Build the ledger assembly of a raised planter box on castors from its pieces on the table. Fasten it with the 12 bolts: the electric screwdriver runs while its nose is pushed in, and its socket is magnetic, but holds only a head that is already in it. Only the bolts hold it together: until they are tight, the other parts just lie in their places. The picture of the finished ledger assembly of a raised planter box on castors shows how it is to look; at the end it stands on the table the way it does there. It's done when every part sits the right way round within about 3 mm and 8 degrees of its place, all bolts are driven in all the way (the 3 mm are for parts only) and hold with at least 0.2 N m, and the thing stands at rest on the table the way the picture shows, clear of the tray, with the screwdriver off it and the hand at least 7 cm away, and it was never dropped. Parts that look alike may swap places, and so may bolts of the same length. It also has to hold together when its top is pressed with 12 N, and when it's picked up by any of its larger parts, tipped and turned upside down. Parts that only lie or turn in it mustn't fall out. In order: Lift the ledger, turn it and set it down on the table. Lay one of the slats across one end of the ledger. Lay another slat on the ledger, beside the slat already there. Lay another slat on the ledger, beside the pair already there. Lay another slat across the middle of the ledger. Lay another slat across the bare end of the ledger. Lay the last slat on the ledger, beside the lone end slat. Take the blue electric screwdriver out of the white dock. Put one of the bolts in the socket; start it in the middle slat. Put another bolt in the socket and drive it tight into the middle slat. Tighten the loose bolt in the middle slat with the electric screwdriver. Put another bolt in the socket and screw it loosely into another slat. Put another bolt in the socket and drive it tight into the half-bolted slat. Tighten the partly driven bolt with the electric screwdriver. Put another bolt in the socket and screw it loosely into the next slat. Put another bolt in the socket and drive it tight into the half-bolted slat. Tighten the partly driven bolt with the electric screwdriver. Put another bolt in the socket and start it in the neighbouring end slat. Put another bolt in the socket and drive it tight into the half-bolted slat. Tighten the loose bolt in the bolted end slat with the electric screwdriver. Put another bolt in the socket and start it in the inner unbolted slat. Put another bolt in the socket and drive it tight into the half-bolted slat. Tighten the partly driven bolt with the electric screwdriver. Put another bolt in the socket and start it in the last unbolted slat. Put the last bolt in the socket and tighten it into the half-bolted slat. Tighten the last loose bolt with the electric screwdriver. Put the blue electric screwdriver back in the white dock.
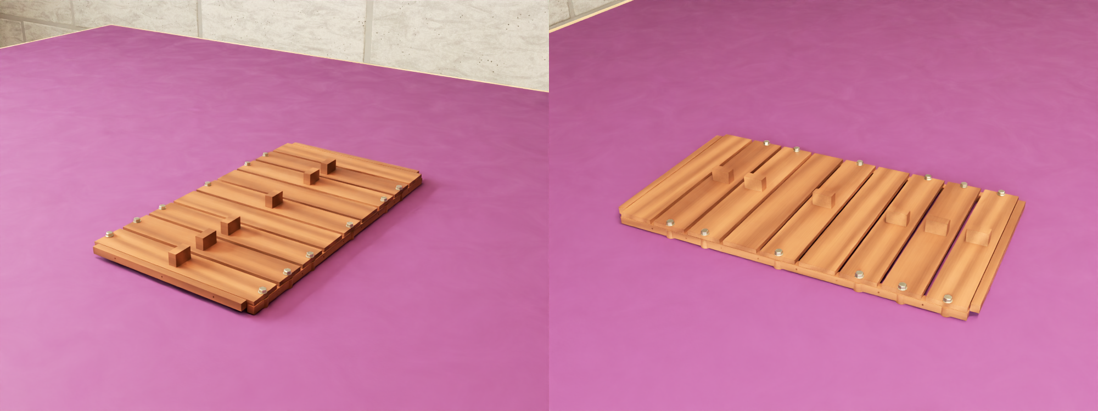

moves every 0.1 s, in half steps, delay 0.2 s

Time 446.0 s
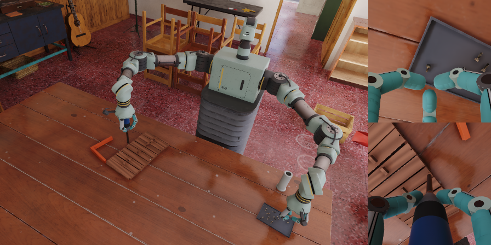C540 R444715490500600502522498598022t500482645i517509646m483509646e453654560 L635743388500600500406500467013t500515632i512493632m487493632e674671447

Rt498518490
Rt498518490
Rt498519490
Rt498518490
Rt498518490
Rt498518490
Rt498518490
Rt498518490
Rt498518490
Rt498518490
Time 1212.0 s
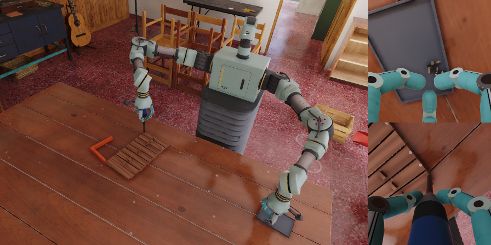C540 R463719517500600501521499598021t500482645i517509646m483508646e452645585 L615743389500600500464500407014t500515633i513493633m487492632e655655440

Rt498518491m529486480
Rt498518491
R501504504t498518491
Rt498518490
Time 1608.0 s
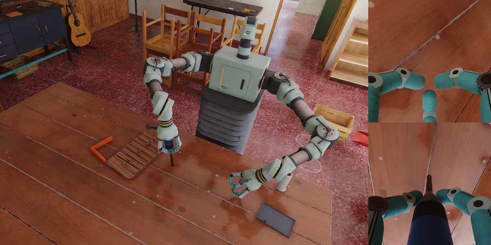C540 R499705446514599497572492569021t500481646i517508646m483508646e478642518 L577736418443580517431442543014t500515633i513492633m487492633e669671445

R389508500498446514500t498519490 L576504431516434447500
R391508500500446514500t498519490 L576504431510430448500
R399510502500450514500t498519490 L574504431506430450500
R415516504502458512500t498519490 L572506433500432453500
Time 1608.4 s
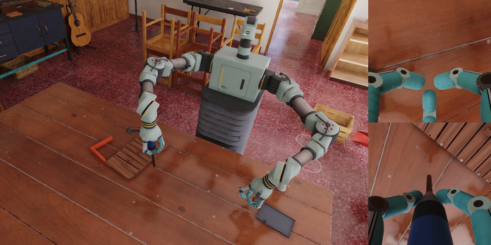C540 R479708445506600499547498589021t500481646i517508646m483508646e478642518 L591738405466594511406466504014t500515633i513492633m487492633e665664443

R436520504500468510500t498519490 L569510438497436458500
R462524504501480506500t498519490 L556512448496446464500
R480522503t498519490 L541516463495458472500
R494518503500496502500t498519490 L525516478495476483500
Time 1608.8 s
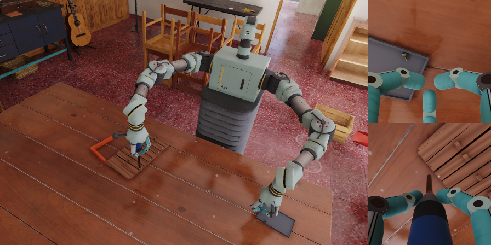C540 R464711445500600500524500597021t500481646i517508646m483508646e480645515 L604740393490599503407491465014t500515633i513492633m487492633e658659441

R499512504t498519490 L514514490496488490500
Rt498519490
Rt498519490
Rt498519490 L499498504
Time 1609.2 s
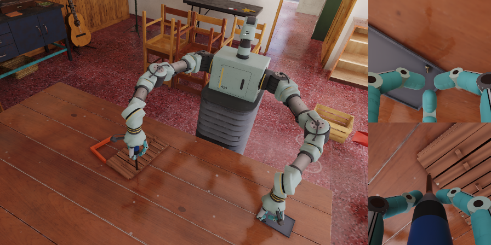C540 R462715445499600500521500598021t500481646i517508646m483508646e481648514 L609743388500600500413500452014t500515633i513492633m487492633e653660440

Rt498519490
Rt498519490
Rt498519490 L501496504
Rt498519490
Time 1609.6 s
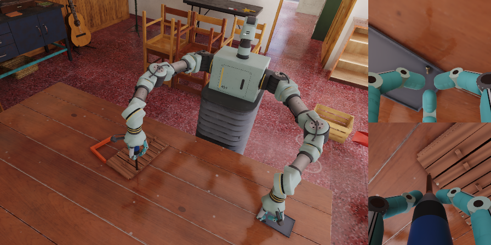C540 R462715445499600500521500598021t500481646i517508646m483508646e480648514 L609743388500600500413500451014t500515633i513492633m487492633e652660440

Rt498519490
Rt498519490
Rt498519490
Rt498519490
Rt498519490
Rt498519490
Rt498519490
Rt498519490
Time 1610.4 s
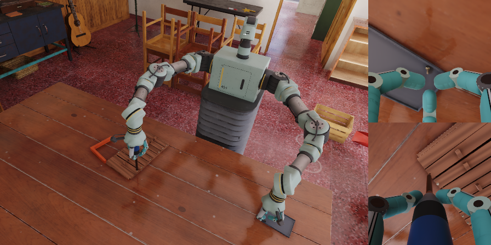C540 R462715445499600500521500598021t500481646i517508646m483508646e480648514 L609743388500600500413500451014t500515633i513492633m487492633e653660440

Rt498519490
Rt498519490
Rt498519490
Rt498519490
Rt498519490
Rt498519490
Rt498519490
Rt498519490
Rt498519490
Rt498519490
Rt498519490
Rt498519490
Rt498519490
Rt498519490
Rt498519490
Rt498519490
Rt498519490
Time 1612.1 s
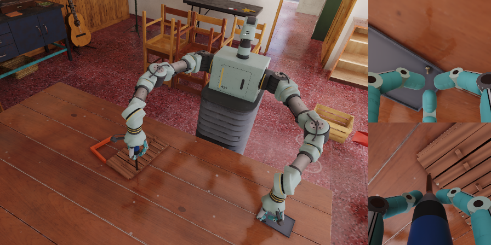C540 R462715445499600500521500598021t500481646i517508646m483508646e480648514 L609743388500600500413500451014t500515633i513492633m487492633e653660440

Rt498519490
Rt498519490
Rt498519490
Rt498519490
Rt498519490
Rt498519490
Rt498519490
Rt498519490
Rt498519490
Rt498519490
Rt498519490
Rt498519490
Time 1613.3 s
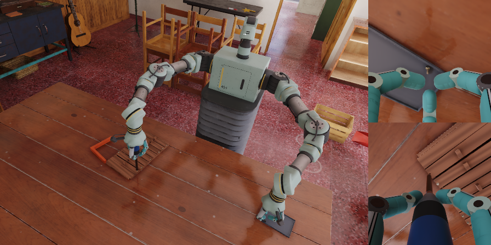C540 R462715445499600500521500598021t500481646i517508646m483508646e480648514 L609743388500600500413500451014t500515633i513492633m487492633e653660440

Rt498519490
Rt498519490
Rt498519490
Rt498519490
Rt498519490
Rt498519490
Rt498519490
Rt498519490
Rt498519490
Rt498519490
Rt498519490
Rt498519490
Rt498519490
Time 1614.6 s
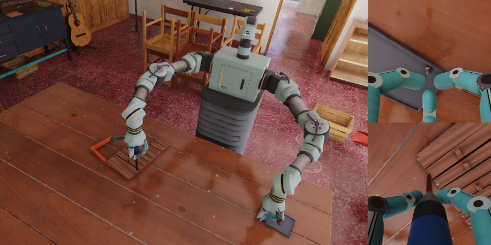C540 R462715445499600500521500598021t500481646i517508646m483508646e480648514 L609743388500600500413500451014t500515633i513492633m487492633e653660440

Rt498519490
Rt498519490
Rt498519490
Rt498519490
Rt498519490
Rt498519490
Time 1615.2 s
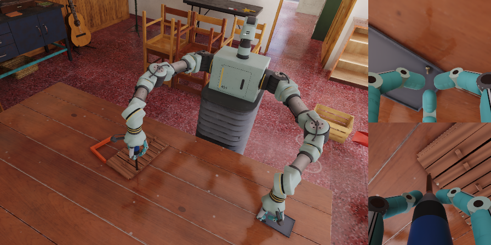C540 R462715445499600500521500598021t500481646i517508646m483508646e480648514 L609743388500600500413500451014t500515633i513492633m487492633e653660440

Rt498519490
Rt498519490
Rt498519490
Rt498519490
Rt498519490
Rt498519490
Rt498519490
Rt498519490
Rt498519490
Rt498519490
Rt498519490
Rt498519490
Rt498519490
Rt498519490
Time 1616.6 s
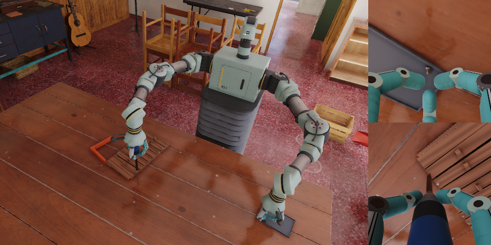C540 R462715445499600500521500598021t500481646i517508646m483508646e480648514 L609743388500600500413500451014t500515633i513492633m487492633e653660440

Rt498519490
Rt498519490
Rt498519490
Rt498519490
Rt498519490
Rt498519490
Rt498519490
Rt498519490
Rt498519490
R501498506t498519490
R499504506t498519490
R499506508t498519490
Rt498519490
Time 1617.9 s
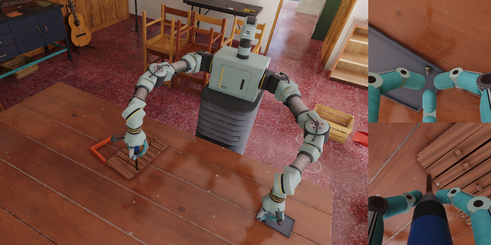C540 R462715445499600500521500598021t500481646i517508646m483508646e480648514 L609743388500600500413500451014t500515633i513492633m487492633e653660440

R501500506t498519490
R501500504t498519490
R503500504t498519490
R503500506t498519490
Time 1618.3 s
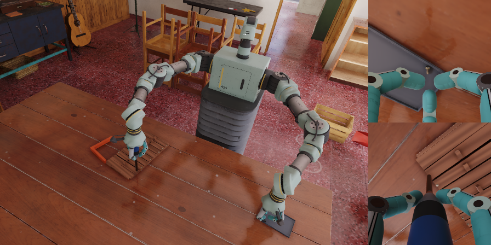C540 R462716445499600500521500598021t500481646i517508646m483508646e480648514 L609743388500600500413500451014t500515633i513492633m487492633e653660440

R503500506t498519490
Rt498519490
Rt498519490
Rt498519490
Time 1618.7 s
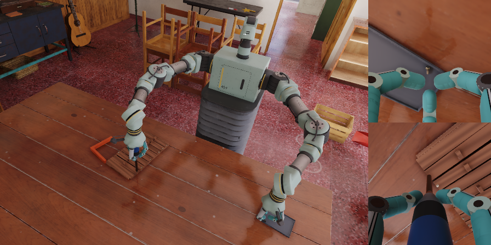C540 R462717445499600500521500598021t500481646i517508646m483508646e480649514 L609743388500600500413500451014t500515633i513492633m487492633e653660440

Rt498519490
Rt498519490
Rt498519490
Rt498519490
Rt498519490
Rt498519490
Rt498519490
Rt498519490
Rt498519490
Rt498519490
Rt498519490
Rt498519490
Rt498519490
Rt498519490
Rt498519490
Rt498519490
Rt498519490
Rt498519490
Rt498519490
Rt498519490
Rt498519490
Rt498519490
Rt498519490
Rt498519490
Rt498519490
Rt498519490
Rt498519490
Rt498519490
Rt498519490
Rt498519490
Rt498519490
Rt498519490
Rt498519490
Rt498519490
Rt498519490
Rt498519490
Rt498519490
Rt498519490
Rt498519490
Rt498519490
Rt498519490
Rt498519490
Rt498519490
Rt498519490
Rt498519490
Rt498519490
Rt498519490
Rt498519490
Rt498519490
Rt498519490
Rt498519490
Rt498519490
Rt498519490
Rt498519490
Rt498519490
Rt498519490
Rt498519490
Rt498519490
Rt498519490
Rt498519490
Rt498519490
Rt498519490
Rt498519490
Rt498519490
Rt498519490
Rt498519490
Rt498519490
R503496508t498519490
R503498508t498519490
Rt498519490
R501500506t498519490
R501502506t498519490
